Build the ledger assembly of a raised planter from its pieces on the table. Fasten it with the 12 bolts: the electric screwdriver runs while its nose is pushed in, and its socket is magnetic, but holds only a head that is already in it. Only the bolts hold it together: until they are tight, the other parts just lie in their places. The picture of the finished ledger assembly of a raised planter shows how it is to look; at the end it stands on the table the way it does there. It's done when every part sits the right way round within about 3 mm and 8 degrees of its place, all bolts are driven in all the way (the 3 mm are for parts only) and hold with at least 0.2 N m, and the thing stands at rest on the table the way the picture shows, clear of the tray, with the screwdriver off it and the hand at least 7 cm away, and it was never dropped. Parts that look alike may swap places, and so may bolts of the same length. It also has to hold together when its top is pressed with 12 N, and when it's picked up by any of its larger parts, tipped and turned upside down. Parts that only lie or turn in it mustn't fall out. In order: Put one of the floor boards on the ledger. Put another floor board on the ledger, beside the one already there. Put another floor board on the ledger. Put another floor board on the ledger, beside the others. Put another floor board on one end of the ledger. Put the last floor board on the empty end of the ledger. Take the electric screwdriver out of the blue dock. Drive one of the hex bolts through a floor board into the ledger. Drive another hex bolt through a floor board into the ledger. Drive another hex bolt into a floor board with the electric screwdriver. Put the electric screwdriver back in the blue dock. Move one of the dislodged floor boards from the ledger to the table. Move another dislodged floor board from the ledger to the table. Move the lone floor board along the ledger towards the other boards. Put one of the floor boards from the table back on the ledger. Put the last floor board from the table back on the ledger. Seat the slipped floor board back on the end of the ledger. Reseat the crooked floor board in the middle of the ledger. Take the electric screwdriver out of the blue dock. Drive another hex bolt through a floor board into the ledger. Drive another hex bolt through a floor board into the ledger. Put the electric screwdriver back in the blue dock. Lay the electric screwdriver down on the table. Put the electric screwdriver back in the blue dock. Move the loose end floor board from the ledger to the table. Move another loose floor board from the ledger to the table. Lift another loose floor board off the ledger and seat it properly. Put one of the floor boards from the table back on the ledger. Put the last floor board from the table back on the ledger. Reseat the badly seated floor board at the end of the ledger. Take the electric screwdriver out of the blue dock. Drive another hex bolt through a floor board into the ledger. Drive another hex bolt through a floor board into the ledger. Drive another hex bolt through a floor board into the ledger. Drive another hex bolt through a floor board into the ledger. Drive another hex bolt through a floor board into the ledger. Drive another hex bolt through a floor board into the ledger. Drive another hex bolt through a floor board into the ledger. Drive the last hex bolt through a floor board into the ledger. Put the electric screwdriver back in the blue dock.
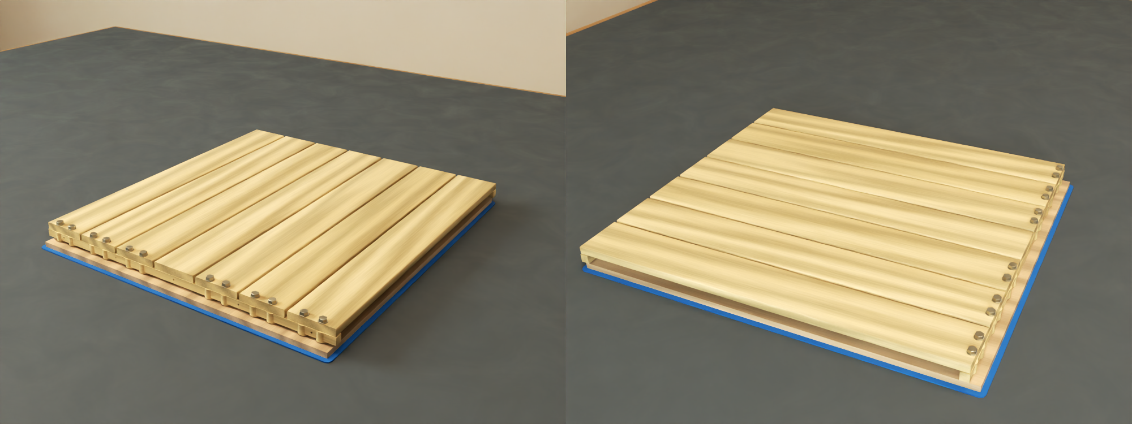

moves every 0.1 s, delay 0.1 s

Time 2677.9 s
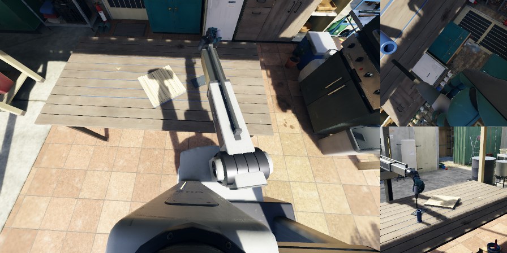C569 R549651477585520549447522582026t516526622i521569623m505565624r489564619l473566608e524628406

hold
R500500500r500497499
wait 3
Rr500496499
hold
Rt501540480
R499501500r501497499
R495505500500501500500
R493508500
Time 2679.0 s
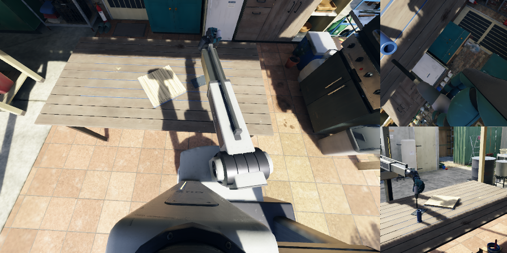C569 R548652477585520549447522582026t516526622i521569623m505565624r488564619l473566608e523629406

R492508500500501501500
R495509501
R498512501
R500512500
R501511500
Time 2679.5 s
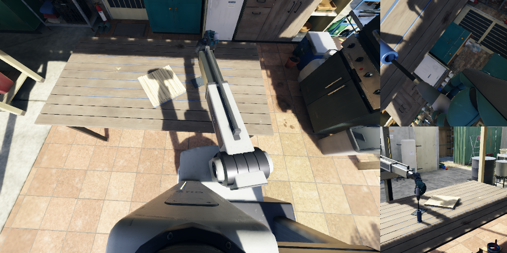C569 R545658477585521548448521583026t516526622i521569623m505565624r489564619l473566608e521634407

R501509501
R502508501
R501506500
R501502500
hold
